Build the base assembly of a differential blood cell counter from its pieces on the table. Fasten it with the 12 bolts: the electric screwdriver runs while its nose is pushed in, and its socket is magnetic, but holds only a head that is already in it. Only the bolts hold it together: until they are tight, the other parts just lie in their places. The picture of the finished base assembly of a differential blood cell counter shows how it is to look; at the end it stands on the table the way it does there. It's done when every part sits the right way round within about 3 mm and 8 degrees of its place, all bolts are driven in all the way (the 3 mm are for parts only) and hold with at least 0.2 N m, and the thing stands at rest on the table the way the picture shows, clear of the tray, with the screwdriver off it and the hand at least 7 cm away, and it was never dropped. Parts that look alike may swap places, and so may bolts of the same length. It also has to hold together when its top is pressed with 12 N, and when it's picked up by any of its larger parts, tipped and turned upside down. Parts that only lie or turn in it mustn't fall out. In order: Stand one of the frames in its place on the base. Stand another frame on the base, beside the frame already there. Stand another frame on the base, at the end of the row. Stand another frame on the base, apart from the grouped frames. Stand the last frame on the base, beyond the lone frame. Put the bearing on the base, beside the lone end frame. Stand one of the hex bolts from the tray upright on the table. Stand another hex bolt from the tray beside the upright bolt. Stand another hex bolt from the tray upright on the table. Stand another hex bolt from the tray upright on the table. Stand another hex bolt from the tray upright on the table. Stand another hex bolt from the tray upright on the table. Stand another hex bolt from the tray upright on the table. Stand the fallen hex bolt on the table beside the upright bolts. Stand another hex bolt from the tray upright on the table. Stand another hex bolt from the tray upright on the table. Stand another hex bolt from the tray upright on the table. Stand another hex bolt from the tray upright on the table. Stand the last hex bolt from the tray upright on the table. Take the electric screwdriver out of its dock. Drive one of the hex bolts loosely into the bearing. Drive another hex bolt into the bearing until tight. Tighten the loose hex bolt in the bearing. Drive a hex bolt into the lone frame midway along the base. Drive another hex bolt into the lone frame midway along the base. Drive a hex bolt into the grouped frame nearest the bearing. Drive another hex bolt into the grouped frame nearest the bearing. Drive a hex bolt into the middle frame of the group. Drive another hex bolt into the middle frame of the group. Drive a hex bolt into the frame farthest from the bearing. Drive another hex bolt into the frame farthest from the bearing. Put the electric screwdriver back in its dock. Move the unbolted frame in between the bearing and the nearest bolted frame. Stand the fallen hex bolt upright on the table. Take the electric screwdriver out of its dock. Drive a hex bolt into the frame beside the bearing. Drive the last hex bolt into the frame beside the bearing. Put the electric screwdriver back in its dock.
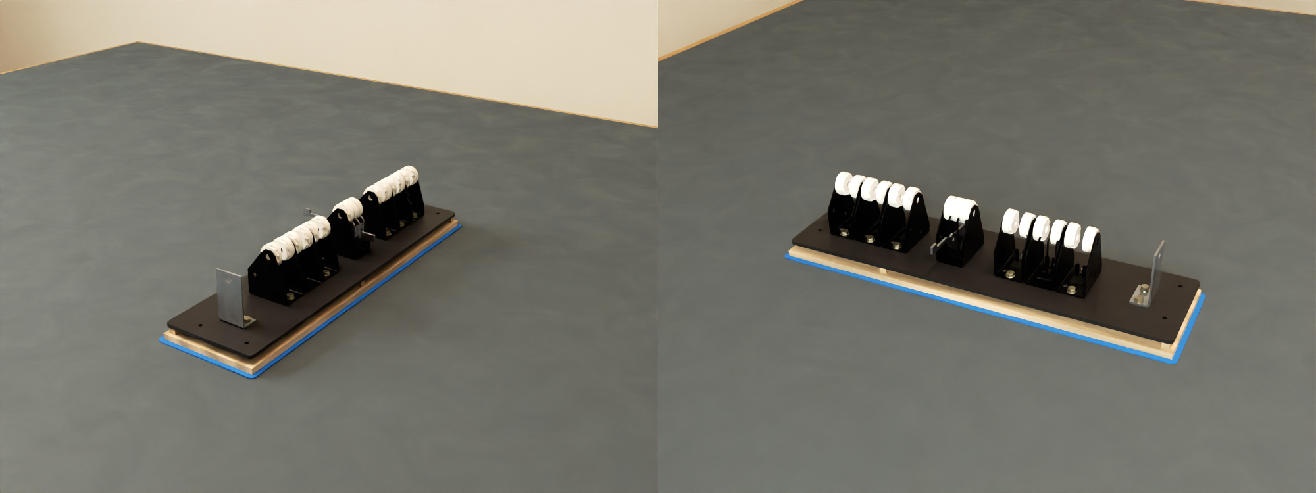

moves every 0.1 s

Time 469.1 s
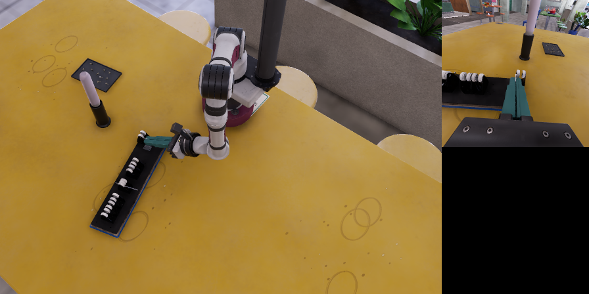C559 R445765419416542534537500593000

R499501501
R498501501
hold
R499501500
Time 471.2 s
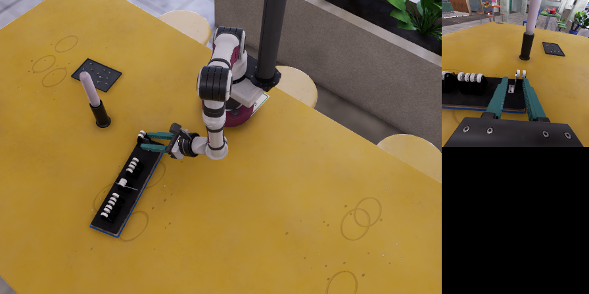C559 R444766420416542534537500593032

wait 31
R500500500500500500480
hold
hold
hold
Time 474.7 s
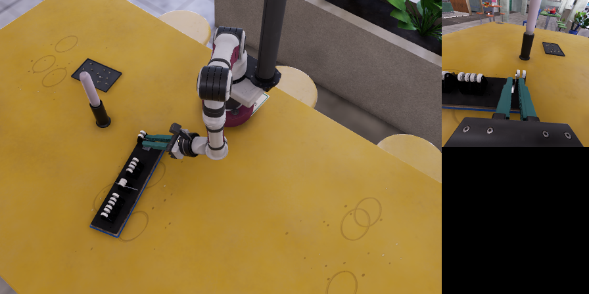C559 R444766420416542534537500593012

hold
hold
R500500500500500500488
hold
hold
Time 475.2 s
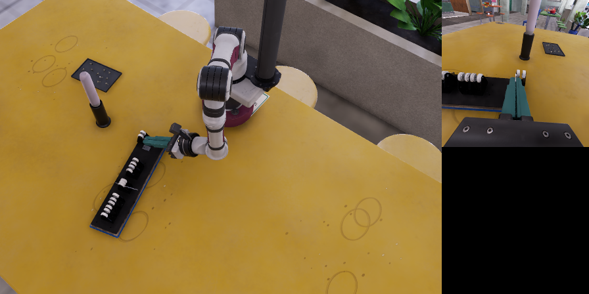C559 R444766420416542534537500593000

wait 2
R500499499
R501498499
R502499499
R502500499
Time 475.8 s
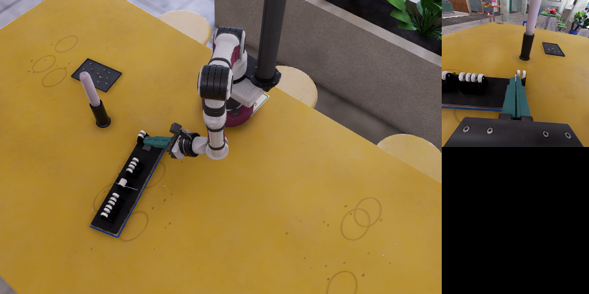C559 R444766419416542534537500593000

R501501499
R500501499
hold
hold
